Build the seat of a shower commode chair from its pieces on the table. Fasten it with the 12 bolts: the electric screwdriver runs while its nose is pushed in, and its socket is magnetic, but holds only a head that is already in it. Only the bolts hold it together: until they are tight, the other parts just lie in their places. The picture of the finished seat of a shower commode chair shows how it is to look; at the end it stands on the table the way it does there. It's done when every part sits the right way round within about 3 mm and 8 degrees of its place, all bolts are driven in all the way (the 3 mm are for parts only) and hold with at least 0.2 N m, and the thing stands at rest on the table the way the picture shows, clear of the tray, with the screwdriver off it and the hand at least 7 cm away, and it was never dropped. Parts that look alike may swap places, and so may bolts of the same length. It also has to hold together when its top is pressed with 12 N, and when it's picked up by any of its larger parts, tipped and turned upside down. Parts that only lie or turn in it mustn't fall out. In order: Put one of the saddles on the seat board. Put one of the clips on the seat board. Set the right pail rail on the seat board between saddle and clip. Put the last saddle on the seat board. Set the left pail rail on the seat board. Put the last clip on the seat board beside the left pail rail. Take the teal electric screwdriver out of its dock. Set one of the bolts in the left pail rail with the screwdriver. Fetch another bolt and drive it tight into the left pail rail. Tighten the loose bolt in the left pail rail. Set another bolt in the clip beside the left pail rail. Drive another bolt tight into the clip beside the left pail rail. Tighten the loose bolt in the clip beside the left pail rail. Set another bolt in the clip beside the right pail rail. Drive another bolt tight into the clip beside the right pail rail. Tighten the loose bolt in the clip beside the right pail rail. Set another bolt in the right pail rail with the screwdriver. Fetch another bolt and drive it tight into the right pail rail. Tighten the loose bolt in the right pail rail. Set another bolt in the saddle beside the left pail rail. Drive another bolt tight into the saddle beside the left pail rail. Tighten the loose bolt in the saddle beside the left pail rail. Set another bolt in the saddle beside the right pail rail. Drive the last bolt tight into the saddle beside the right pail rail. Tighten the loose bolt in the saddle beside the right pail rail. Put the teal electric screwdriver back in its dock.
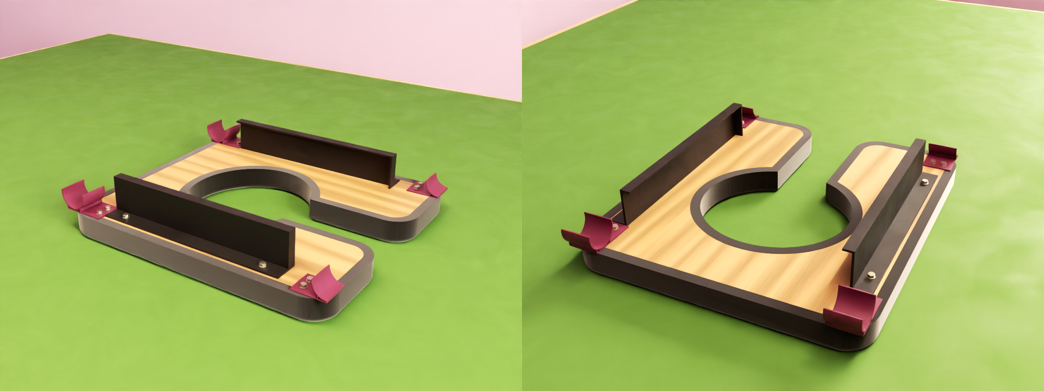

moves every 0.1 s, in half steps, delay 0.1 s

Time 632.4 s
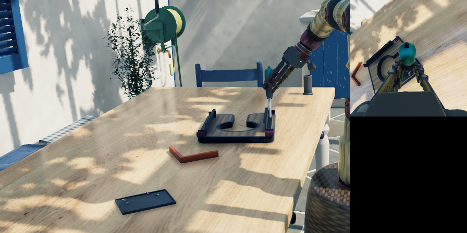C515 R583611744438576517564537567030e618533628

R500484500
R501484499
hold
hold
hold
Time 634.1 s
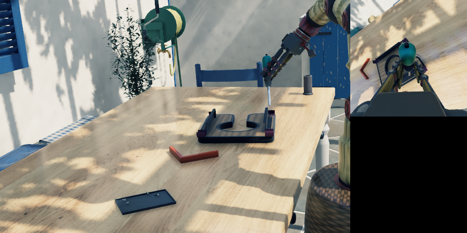C515 R581596740436576512555534576030e618528627

R479470412517450502500
R480480407517448505500
R484490406517448508500e496500472
R488496404517448511500
R494504404517448511500
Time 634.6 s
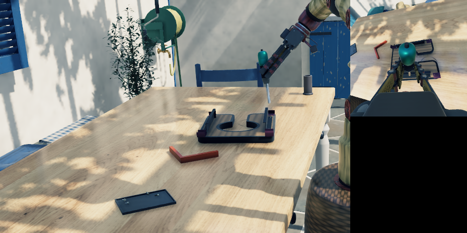C515 R575590717432573495515520597030e616523616

R497510410517450514500
R500526424516456512500
R501538443513464512500
R499546463509476508500
R499548480504486504500
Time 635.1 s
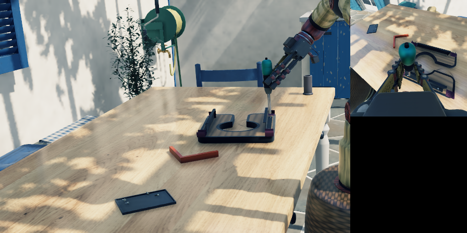C515 R574597696430568477472503596030e616525610

R498540490
R498528496
R498516496
R498506496
hold
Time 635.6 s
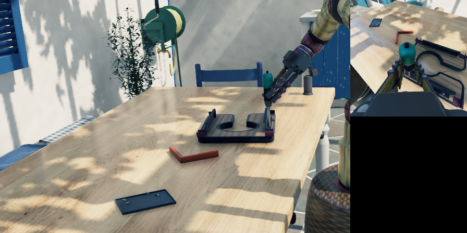C515 R573606694430567475468502595030e616527611

hold
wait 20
R503496497
R501496496500500503500
R500498494
R500500494
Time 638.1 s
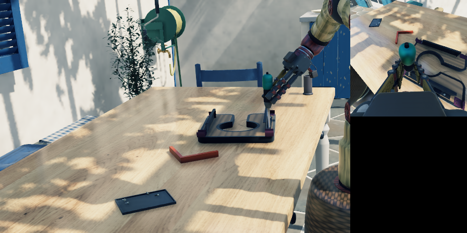C515 R573607694430567475468501595030e616527611

R500500494
R501500496
R501500496
R503500497
R500500497
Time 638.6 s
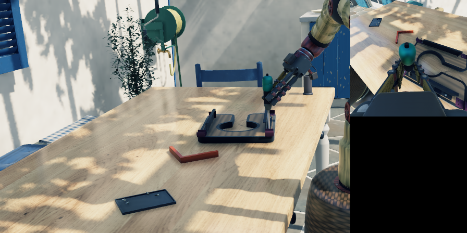C515 R573608693430567475468501595030e616528611

R500500497
R500502497
R501504496
hold
R501504496
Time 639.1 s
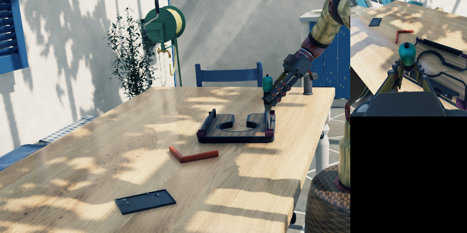C515 R573609693430567476468501595030e616528611

R500506494
hold
R498506496
R501506496
hold
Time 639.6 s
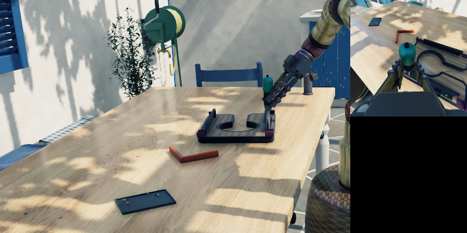C515 R573609693430567476468501595030e616528611

R501506496
hold
hold
hold
hold
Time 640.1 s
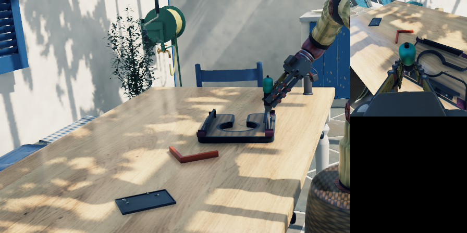C515 R573609693429566476468501595030e616528611

R500506494
hold
hold
hold
hold
